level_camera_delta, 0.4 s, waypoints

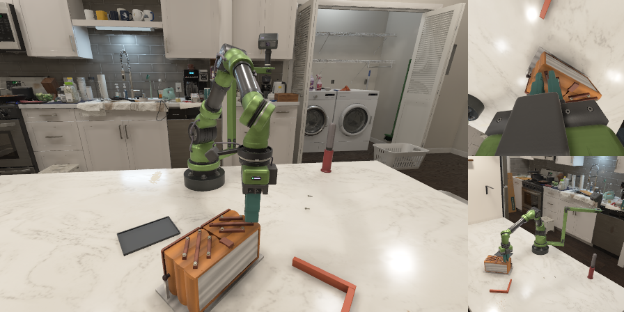R 39 284 429, -2 100 0, 0 0 -100, 13. Camera 417, 0 33 94, 100 0 0

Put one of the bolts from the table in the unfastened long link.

R520487519504545516507
